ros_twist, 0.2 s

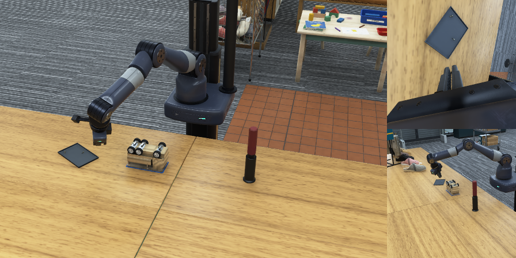R 610 -213 105, -39 -30 -87, -78 -39 49, 6. Base. Camera 2003 548 1120, -82 -23 -53, -27 96 1

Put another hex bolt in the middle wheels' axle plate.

twist: {linear: {x: -0.042, y: 0.170, z: 0.056}, angular: {x: -1.29, y: -0.16, z: -0.50}}
gripper: {position: 0.000}
cmd_vel: {linear: {x: 0.000, y: 0.000}, angular: {z: 0.00}}
